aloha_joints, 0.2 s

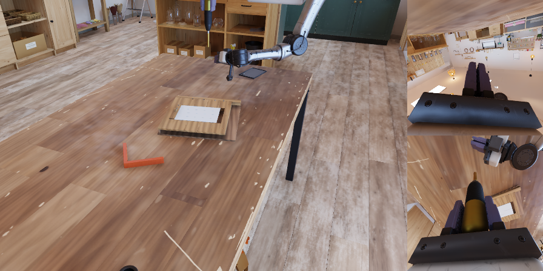R joints 85 56 -77 123 -87 99 72, 428 -241 379, -1 0 -100, 8 100 0, 36. L joints 21 -10 -44 70 80 -76 75, 348 -218 111, -47 -83 -30, 76 -55 35, 3. Torso joints 419. Base. Camera 1948 346 650, -80 -32 -51, -37 93 0
[0.367, -0.169, -0.760, 1.218, 1.389, -1.334, 1.300, 0.03, 1.480, 0.970, -1.351, 2.146, -1.524, 1.728, 1.254, 0.38, 0.419, 0.000, 0.000, 0.000]

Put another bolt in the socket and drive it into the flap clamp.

[0.431, -0.199, -0.722, 1.054, 1.510, -1.216, 1.420, 0.06, 1.462, 0.970, -1.360, 2.150, -1.545, 1.714, 1.256, 0.00, 0.418, 0.000, 0.000, 0.000]
